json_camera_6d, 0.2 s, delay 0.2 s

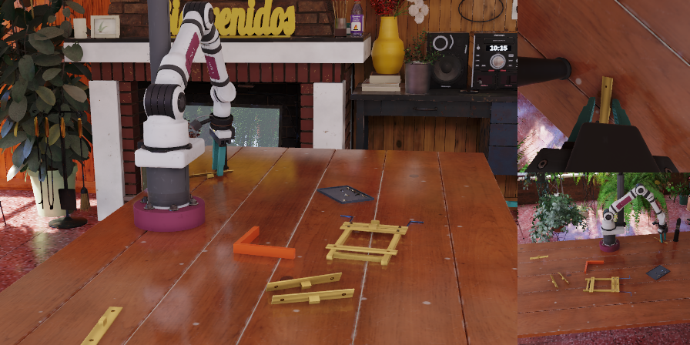R -123 -12 2196, -9 89 44, 39 44 -81, 32. Camera 514, -1 -97 -23
{"arm": {"position": [-0.123, -0.012, 2.196], "rotation": [0.917, -0.101, 0.387, 0.390, 0.442, -0.808], "gripper": 0.032}}

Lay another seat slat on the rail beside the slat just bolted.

{"arm": {"position": [-0.121, -0.019, 2.190], "rotation": [0.916, -0.101, 0.387, 0.390, 0.443, -0.807], "gripper": 0.032}}
